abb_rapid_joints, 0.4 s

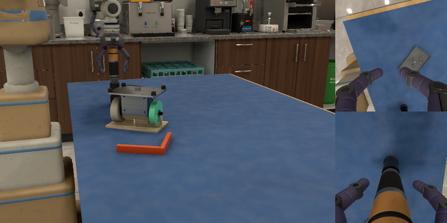R joints 104 -6 -117 91 -61 12 13, 353 -45 905, 0 0 -100, -99 12 0, 71, tips 0 -44 146, 0 44 147. L joints 130 48 -125 113 -76 21 -40, 360 350 1030, 1 0 -100, 98 -17 1, 26, tips 0 22 146, 0 -21 147. Torso joints 533. Base. Camera 158 -1474 1139, 27 92 -27, 96 -28 0
T_ROB_R: MoveAbsJ [103.5,-5.7,-117.2,90.7,-61.3,11.9,13.5], vmax, fine, tool0;
T_ROB_R: g_MoveTo 70.9;
T_ROB_R: Set_thumb [0.0,-44.0,146.4];
T_ROB_R: Set_index [0.0,43.5,147.0];
T_ROB_L: MoveAbsJ [129.8,47.8,-124.9,113.4,-76.1,20.8,-39.6], vmax, fine, tool0;
T_ROB_L: g_MoveTo 26.1;
T_ROB_L: Set_thumb [0.0,21.7,146.2];
T_ROB_L: Set_index [0.0,-21.1,146.9];
Set_torso [533.5];
Set_base [0.0,0.0,0.0];

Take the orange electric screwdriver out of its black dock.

T_ROB_R: MoveAbsJ [103.2,-5.7,-117.4,90.5,-61.1,11.7,13.4], vmax, fine, tool0;
T_ROB_R: g_MoveTo 58.6;
T_ROB_R: Set_thumb [0.0,-37.0,146.4];
T_ROB_R: Set_index [0.0,36.9,147.0];
T_ROB_L: MoveAbsJ [129.8,47.7,-124.8,113.4,-76.1,20.7,-39.4], vmax, fine, tool0;
T_ROB_L: g_MoveTo 26.7;
